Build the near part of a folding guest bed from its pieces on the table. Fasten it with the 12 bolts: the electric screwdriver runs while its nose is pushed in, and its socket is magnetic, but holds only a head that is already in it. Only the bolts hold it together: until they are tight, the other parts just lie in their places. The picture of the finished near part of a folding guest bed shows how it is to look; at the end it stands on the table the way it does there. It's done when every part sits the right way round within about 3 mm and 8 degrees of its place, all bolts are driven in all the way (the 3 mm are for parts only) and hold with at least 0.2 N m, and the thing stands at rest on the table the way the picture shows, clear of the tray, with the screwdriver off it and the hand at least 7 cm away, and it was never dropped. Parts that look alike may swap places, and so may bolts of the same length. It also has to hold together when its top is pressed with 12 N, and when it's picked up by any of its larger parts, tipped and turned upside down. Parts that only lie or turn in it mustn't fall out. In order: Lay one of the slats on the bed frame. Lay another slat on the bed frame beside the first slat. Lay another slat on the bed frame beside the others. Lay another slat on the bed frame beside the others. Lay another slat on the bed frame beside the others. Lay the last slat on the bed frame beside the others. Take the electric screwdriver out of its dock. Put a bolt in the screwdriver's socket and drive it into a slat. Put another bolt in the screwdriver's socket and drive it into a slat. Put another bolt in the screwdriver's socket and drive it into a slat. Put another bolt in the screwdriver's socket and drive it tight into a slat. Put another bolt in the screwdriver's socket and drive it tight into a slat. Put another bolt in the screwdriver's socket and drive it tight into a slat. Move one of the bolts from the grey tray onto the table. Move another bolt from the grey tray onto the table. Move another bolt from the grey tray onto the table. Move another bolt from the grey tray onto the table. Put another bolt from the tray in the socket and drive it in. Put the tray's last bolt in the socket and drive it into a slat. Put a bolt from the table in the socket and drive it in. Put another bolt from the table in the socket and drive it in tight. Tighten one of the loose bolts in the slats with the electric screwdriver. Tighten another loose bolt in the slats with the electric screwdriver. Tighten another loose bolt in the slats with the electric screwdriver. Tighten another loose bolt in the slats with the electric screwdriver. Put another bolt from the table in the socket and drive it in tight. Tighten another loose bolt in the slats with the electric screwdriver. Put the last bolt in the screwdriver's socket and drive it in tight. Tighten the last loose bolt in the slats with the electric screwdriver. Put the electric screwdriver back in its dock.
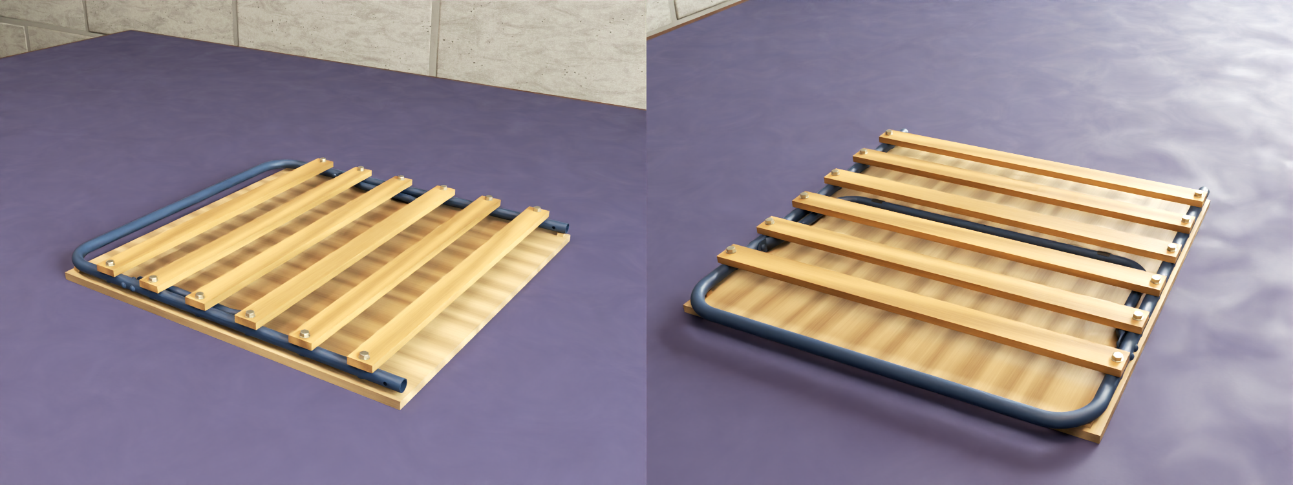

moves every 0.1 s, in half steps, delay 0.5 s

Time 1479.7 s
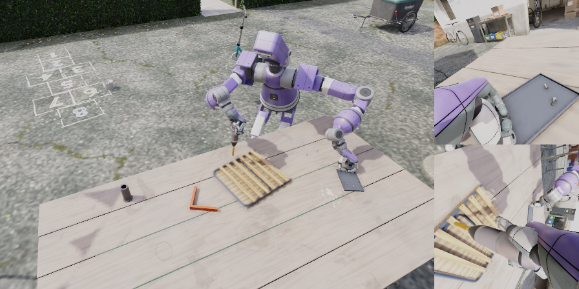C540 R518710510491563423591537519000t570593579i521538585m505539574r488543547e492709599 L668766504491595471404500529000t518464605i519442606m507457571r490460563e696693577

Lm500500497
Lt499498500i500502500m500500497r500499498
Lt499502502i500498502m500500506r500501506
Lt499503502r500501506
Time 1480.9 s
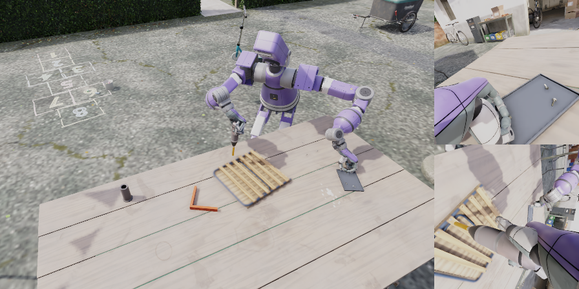C540 R518710510491563423591537519000t570593579i521538585m505539574r488543547e492709599 L669766504491595470404500528000t517459606i519447608m507456574r490460566e696692577

Lm500500497r500500497
Lm500500497
Lm500500497r500500497
Lm500500497
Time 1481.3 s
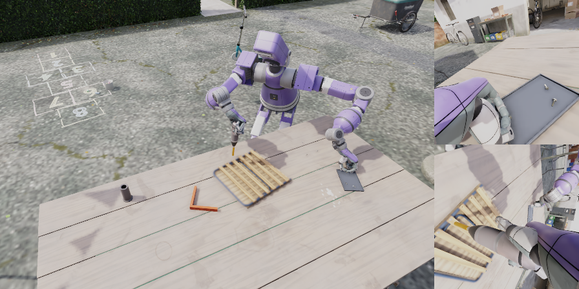C540 R519710510491563423591537519000t570593579i521538585m505539574r488543547e492709599 L669766504491595470404500528000t518460606i519447608m507456571r490460564e696693577

L498502501t500496498i500503498m500500497r500499497
L498498501m500500497
L500492500t500497499r500499499
L500482500t500498499i500502499m499500500r500499500
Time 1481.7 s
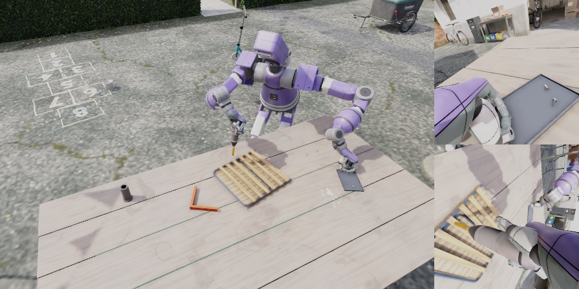C540 R519710510491563423591537519000t570593579i521538585m505539574r488543547e492709599 L669766504491595470404500528000t518460606i519447608m507456568r490460561e696692577

L500474500m500500502r500499501
L500466500m500500503r500500502
L500466500
L500480500
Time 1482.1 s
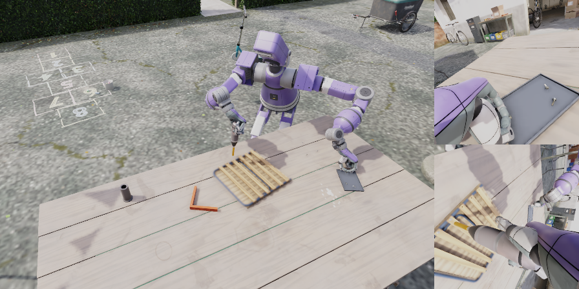C540 R519710510491563423591537519000t570593579i521538585m505539574r488543547e492709599 L669765504491595471404500529000t518460606i519447608m507456564r490459558e696692577

Lm500500501
hold
hold
Lr500500501
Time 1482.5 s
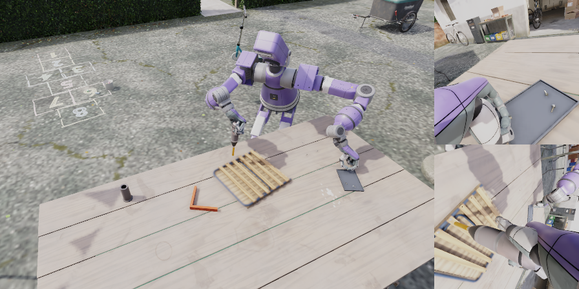C540 R519710510491563423591537519000t570593579i521538585m505539574r488543547e492709599 L669759504491595470404500528000t518460606i519447608m507456567r490458560e697689578

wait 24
L500494500
L500472500500502500500
L501444502500506500500
L502422504502508499500
L500408504502512499500
L498400505502520499500
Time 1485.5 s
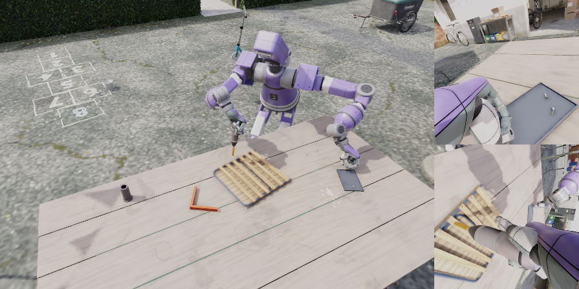C540 R519710510491563423591537519000t570593579i521538585m505539574r488543547e492709599 L669758504491595471404500529000t518460606i519447608m507456568r490459561e697689578

L499396507502528499500
L499398512504536500500
L498402514504546498500e507440565
L499412516504556498500
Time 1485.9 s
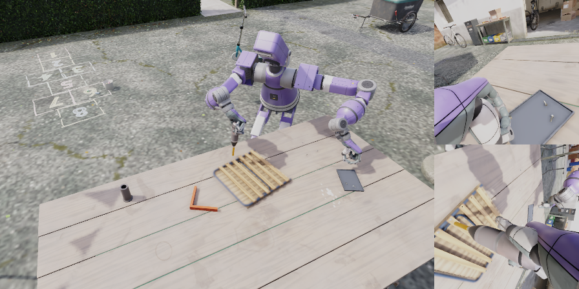C540 R519710510491563423591537519000t570593579i521538585m505539574r488543547e492709599 L669746504490595471406500533000t518460606i519447608m507456568r490459561e698680582

L497428517505562497500
L497440517505564496500
L497456517503564496500
L497468517502566495500
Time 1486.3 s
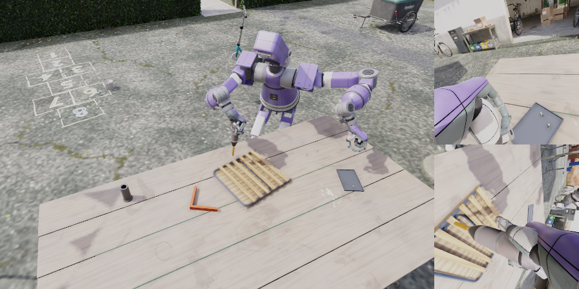C540 R519710510491563423591537519000t570593579i521538585m505539574r488543547e492709599 L668724506485596476415500553000t518460606i519447608m507456568r490459561e700667593

L494476516502566495500
L494484516502566495500
L493490517502566495500
L493496519499566494500
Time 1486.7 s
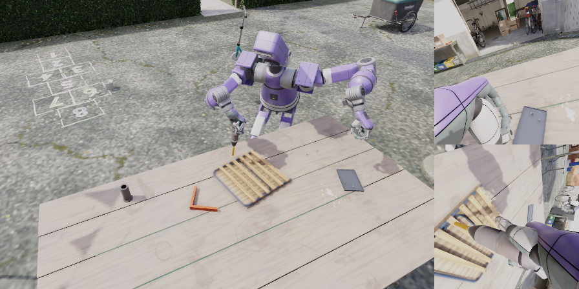C540 R519710510491563423591537519000t570593579i521538585m505539574r488543547e492709599 L667710510480597487447500585000t518460606i519447608m507456568r490459561e701661606

L493500519499566494500
L493506519499566494500
L493508519499566494500
L493512519497564495500
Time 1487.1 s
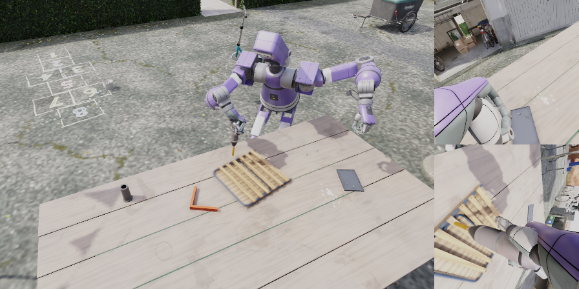C540 R519710510491563423591537519000t570593579i521538585m505539574r488543547e492709599 L665705514480598498491500600000t518460606i519447608m507456568r490459561e702664609

L492516520497564495500
L492520520497566495500
L492524520496566495500
L494530520496566497500
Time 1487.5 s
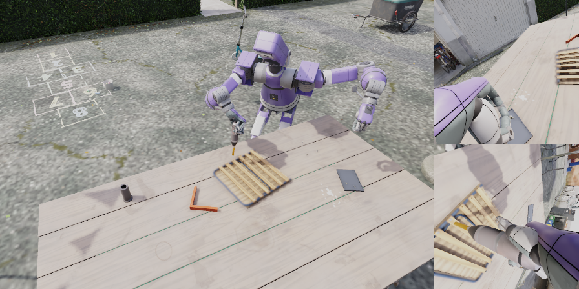C540 R519710510491563423591537519000t570593579i521538585m505539574r488543547e492709599 L664705519485599506539500592000t518460606i519447608m507456568r490459561e704671607

L494534520496566497500
L493538519495566498500
L493542519495564498500
L492552521493564499500
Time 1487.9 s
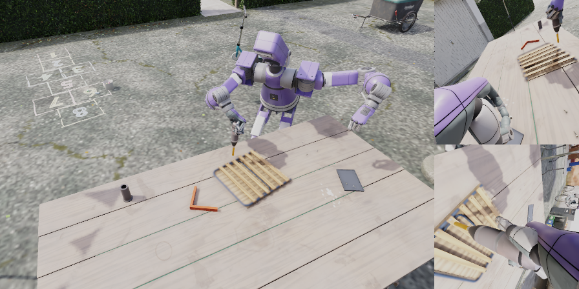C540 R519710510491563423591537519000t570593579i521538585m505539574r488543547e492709599 L662709523492599509576500565000t518460606i519447608m507456568r490459561e704676601

L492562521493564499500
L493570519496562500500
L493582519496562500500
L494592516496554500500
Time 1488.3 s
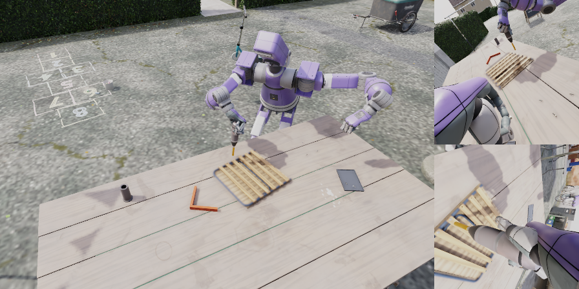C540 R519710510491563423591537519000t570593579i521538585m505539574r488543547e492709599 L661716527498600507598501522000t518460606i519447608m507456568r490459561e703680595

L496598515496544500500
L499600512496534502500
L500596509498524501500
L501586506498516501500
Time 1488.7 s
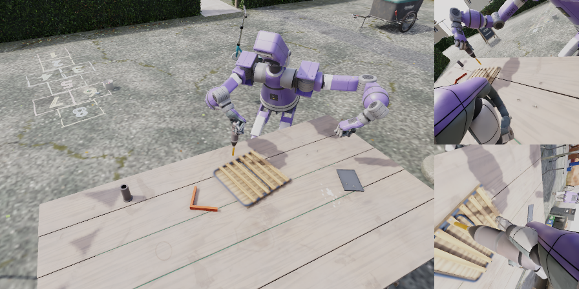C540 R519710510491563423591537519000t570593579i521538585m505539574r488543547e492709599 L660730531500600504597501476000t518460606i519447608m507456568r490459561e701683589

L500570504498508501500
L501550502498504501500
L500532500
L500518500
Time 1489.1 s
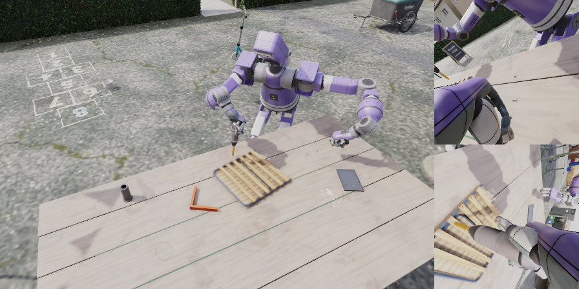C540 R519710510491563423591537519000t570593579i521538585m505539574r488543547e492709599 L659751534500600501585501448000t518460606i519447608m507456568r490459561e699686584

L500510500499500498500
hold
hold
hold
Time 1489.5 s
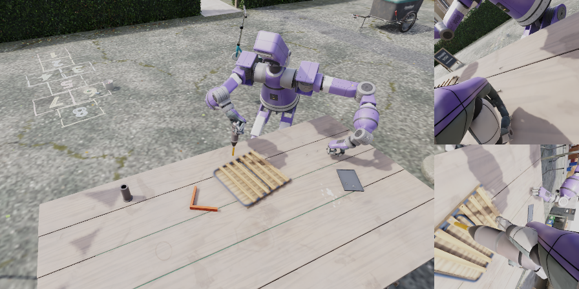C540 R519710510491563423591537519000t570593579i521538585m505539574r488543547e492709599 L659765535499600500582501443000t518460606i519447608m507456568r490459561e698689581

hold
hold
Lt500499500i500501500
Lt500499500i500501500
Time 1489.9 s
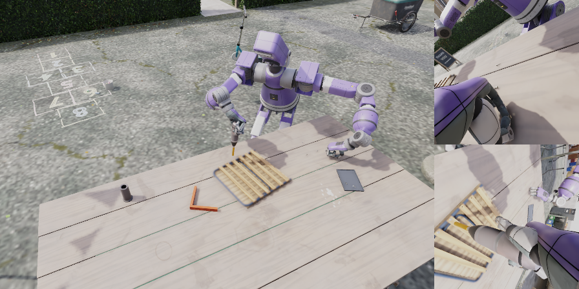C540 R518710510491563423591537519000t570593579i521538585m505539574r488543547e492709599 L659766535500600500582500442000t517460606i519447608m507456568r490459561e698689581

Lt500501500i500499500
Lt500502500i500498500
Lt500503500i500497500
Lt500503500i499497500
L500500500t500505500i499494500m500500502r500501502
Lr500501504
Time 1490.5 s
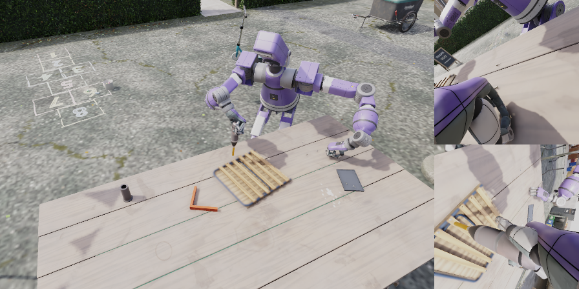C540 R519710510491563423591537519000t570593579i521538585m505539574r488543547e492709599 L659766535500600500582500442000t517460606i519447608m507456568r490459561e698689581

Lm500500502r500501504
Lm500500502
Li500499500m500500502r500500502
Lm499500502
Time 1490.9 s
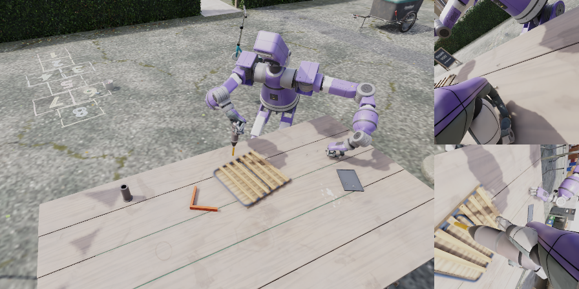C540 R519710510491563423591537519000t570593579i521538585m505539574r488543547e492709599 L659766535500600500582500442000t517464606i518443608m507456568r490459561e698689581

L500498500m499500502
L500492500m500500502
L499486498503500501500m500500502
L497482495
L493478490
L491476486
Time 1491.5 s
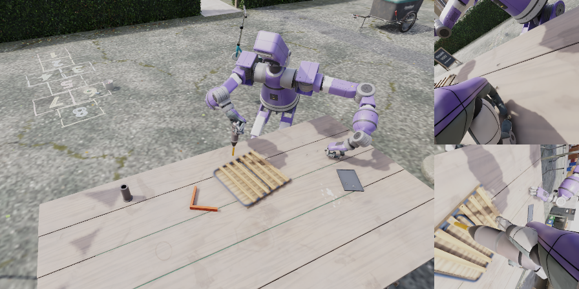C540 R519710510491563423591537519000t570593579i521538585m505539574r488543547e492709599 L659766535500600500582500442004t517467606i518439608m506456572r490460566e698689581

L488478484
L488480484
L490486487
L496492495
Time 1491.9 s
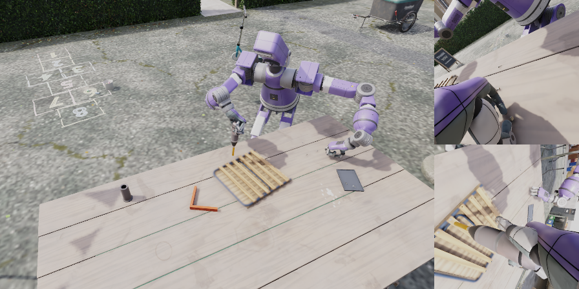C540 R519710510491563423591537519000t570593579i521538585m505539574r488543547e492709599 L659763534500600501582501442004t517467606i518439608m506457574r490460566e698689580

hold
hold
hold
hold
